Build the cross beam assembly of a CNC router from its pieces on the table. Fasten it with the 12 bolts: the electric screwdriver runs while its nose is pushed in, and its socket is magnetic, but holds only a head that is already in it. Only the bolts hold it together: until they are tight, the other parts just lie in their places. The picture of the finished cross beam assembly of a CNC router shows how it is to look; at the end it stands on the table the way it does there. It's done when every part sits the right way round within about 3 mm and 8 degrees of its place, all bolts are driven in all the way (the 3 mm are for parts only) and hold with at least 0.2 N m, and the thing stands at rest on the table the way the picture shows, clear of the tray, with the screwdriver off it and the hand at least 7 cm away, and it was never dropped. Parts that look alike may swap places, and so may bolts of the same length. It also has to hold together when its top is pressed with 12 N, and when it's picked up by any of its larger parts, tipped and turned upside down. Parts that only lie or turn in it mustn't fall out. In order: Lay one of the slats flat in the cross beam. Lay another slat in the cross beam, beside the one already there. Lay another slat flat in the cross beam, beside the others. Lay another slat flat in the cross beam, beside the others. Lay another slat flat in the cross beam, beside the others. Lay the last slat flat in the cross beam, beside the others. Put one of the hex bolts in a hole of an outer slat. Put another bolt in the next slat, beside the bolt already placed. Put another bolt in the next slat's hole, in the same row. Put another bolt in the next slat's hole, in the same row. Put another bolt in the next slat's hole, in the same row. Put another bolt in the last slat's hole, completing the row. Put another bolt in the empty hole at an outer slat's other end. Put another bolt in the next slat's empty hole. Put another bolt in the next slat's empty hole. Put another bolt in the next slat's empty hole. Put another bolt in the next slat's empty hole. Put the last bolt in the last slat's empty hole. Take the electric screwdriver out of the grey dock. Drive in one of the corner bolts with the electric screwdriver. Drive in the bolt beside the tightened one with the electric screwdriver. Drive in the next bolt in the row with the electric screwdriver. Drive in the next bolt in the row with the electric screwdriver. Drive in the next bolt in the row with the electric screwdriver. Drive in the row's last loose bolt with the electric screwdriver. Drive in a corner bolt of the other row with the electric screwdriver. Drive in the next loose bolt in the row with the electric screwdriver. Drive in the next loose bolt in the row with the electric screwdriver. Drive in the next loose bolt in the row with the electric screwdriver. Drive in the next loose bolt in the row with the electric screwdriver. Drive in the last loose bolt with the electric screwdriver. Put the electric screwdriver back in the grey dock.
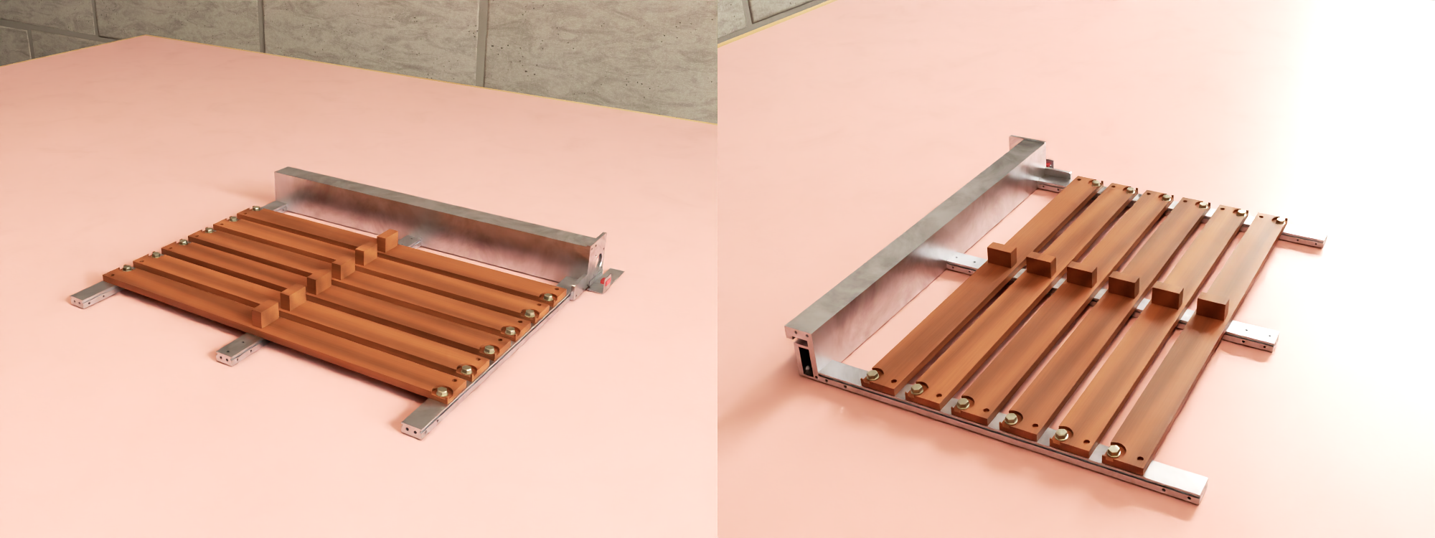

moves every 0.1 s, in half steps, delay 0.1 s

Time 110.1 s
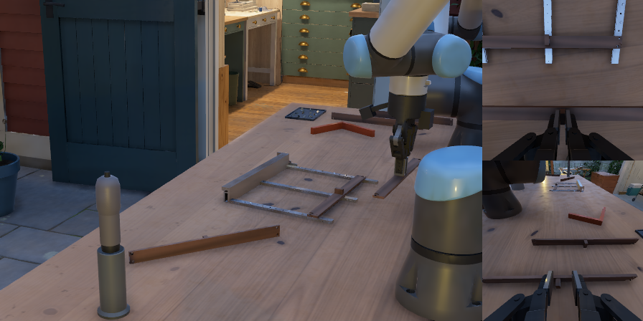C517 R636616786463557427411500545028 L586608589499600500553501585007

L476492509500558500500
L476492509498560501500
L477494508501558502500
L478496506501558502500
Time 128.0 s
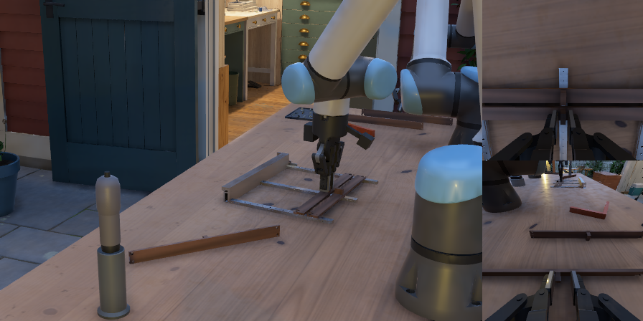C517 R636623786464557426410500544024 L550622601500600500451500413015

R500508500
R500506500
R500502500
hold
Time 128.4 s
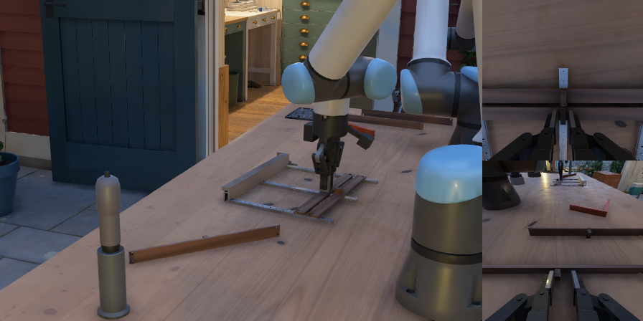C517 R636625786464557426410500544024 L550622601500600500451500413015

R500500500500500500476
R500500500
hold
hold
hold
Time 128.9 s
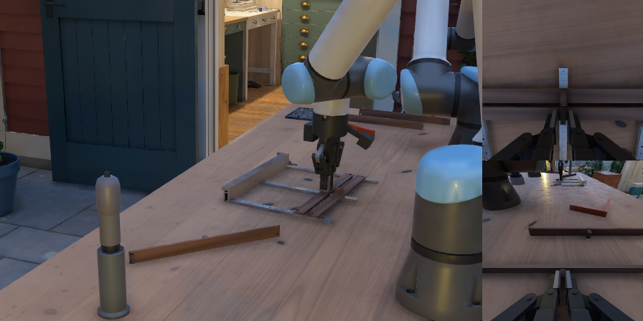C517 R636625786464557426410500544007 L550622601500600500451500413015

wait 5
R500498500
R500492500502500499500
R500486500505500497500
R497484499516500492500
R495484498529500486500
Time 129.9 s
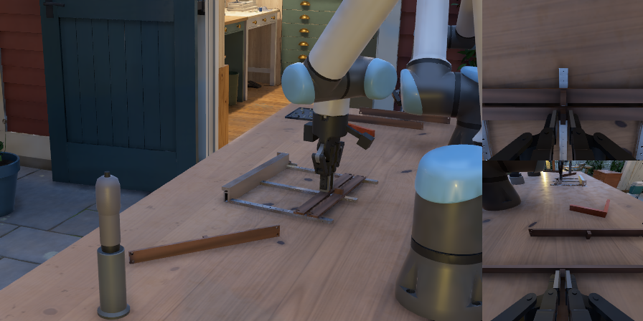C517 R636623786465560428410500544007 L550622601500600500451500413015

R491486495540500481500
R489490494545500479500
R489494494551500476500
R489496494551500476500
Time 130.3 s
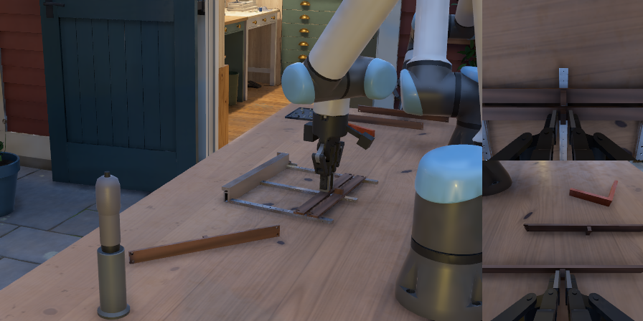C517 R634620785473579445410499544007 L550622601500600500451500413015

R487496495551500476500
R487498495550498474500
R488498497552500473500
R488498497551500476500
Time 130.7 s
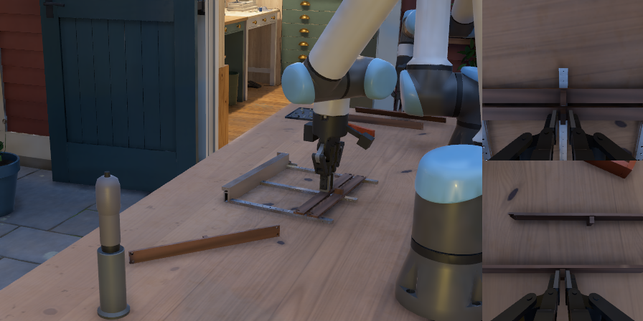C517 R632620784489597478410499543007 L550622601500600500451500413015

R487498495551500476500
R486498493551500476500
R486498493549500477500
R489500494547500478500
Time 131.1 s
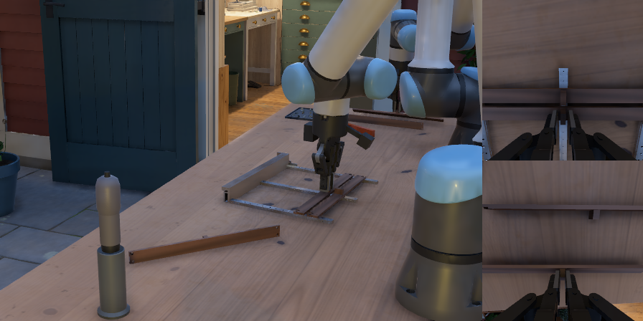C517 R629619783508598519410499543007 L550622601500600500451500413015

R489504494542500480500
R491508495534500484500
R494512496527500487500
R495514498522500490500
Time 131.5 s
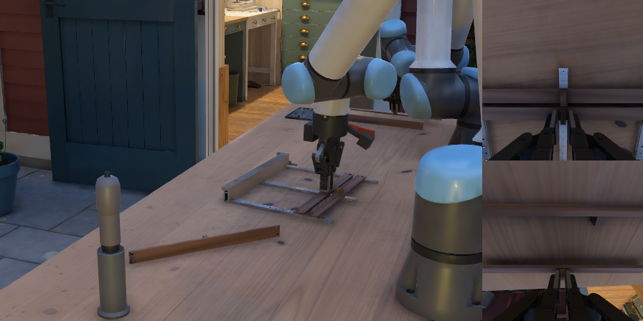C517 R627620782520588543410499543007 L550622601500600500451500413015

R497516499512500492500
R500516500
R500512500
R500508500
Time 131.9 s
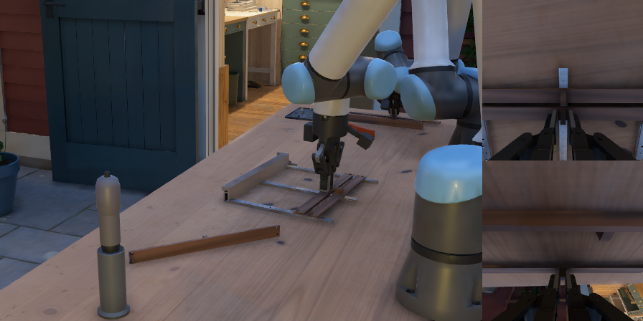C517 R626622782524582552410500543007 L550622601500600500451500413015

R500506500
R500506500500500500521
hold
hold
